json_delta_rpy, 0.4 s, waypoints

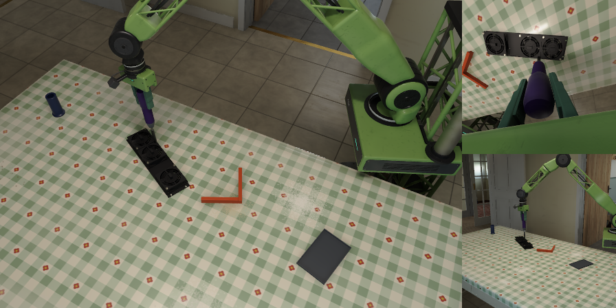R 890 109 195, -6 8 -99, 84 -54 -10, 37. Base. Camera 563 1008 1084, 3 -62 -78, -100 -6 0

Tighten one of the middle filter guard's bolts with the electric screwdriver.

{"arm": {"position": {"x": 21.6, "y": -26.6, "z": -4.5}, "rotation": {"roll": 7.5, "pitch": 6.2, "yaw": 0.4}, "grip": 0.26}}
